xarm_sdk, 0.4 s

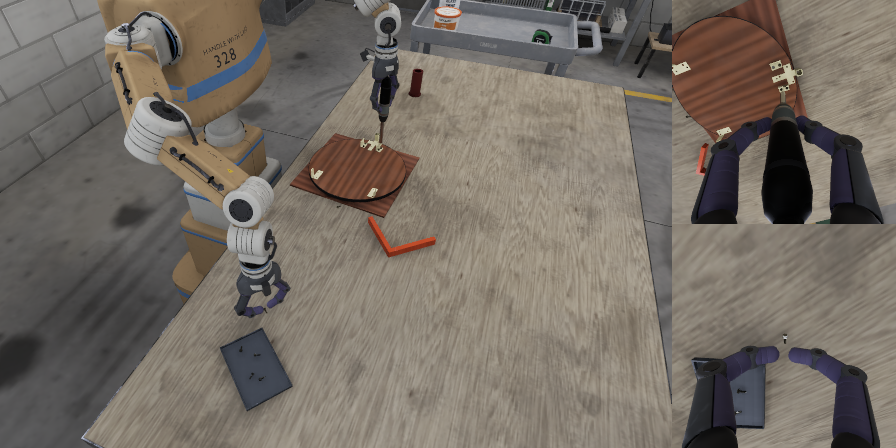R 430 -527 18, 1 1 -100, 59 81 1, 9, tips 0 -13 130, 0 12 130. L 484 126 181, 5 2 -100, 36 93 3, 24, tips 0 20 146, 0 -20 146. Base. Camera 763 -961 824, -25 65 -71, 93 37 1
right.set_servo_cartesian([430.2, -527.2, 17.9, 179.5, 0.1, 144.1])
right.set_gripper_position(61)
right.move_thumb(0.0, -13.2, 130.2)
right.move_index(0.0, 12.5, 130.4)
left.set_servo_cartesian([484.1, 125.6, 181.2, 178.2, 2.1, 159.0])
left.set_gripper_position(159)
left.move_thumb(0.0, 20.4, 146.0)
left.move_index(0.0, -19.7, 146.2)
base.move(0.0, 0.0, 0.0)

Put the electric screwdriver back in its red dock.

right.set_servo_cartesian([430.4, -527.1, 18.4, 179.5, 0.0, 144.1])
right.move_thumb(0.0, -12.6, 130.2)
right.move_index(0.0, 12.7, 130.5)
left.set_servo_cartesian([485.8, 122.7, 182.6, 178.0, 2.1, 142.3])
left.set_gripper_position(58)
left.move_thumb(0.0, -4.4, 134.6)
left.move_index(0.0, 15.2, 128.1)
